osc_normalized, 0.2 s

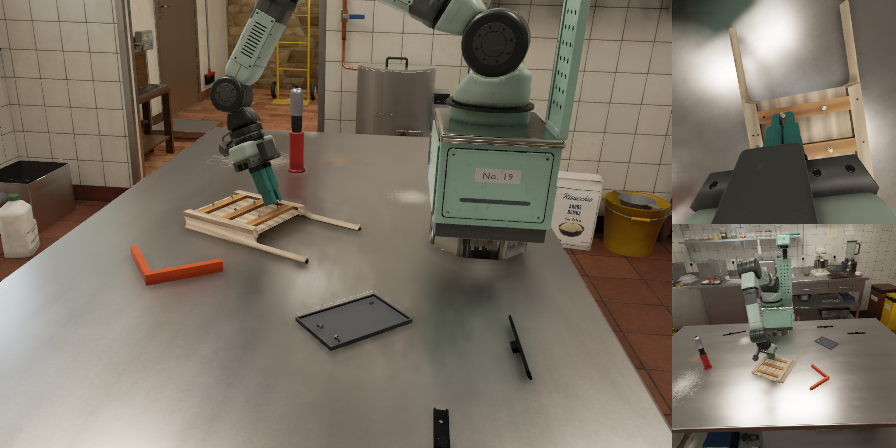R 421 -18 57, -40 19 -90, 43 90 0, 6. Camera 167 1158 469, 9 -93 -36, -99 -11 3

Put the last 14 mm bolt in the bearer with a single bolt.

[-0.001, 0.001, -0.022, 0.000, 0.000, 0.000, 0.92]
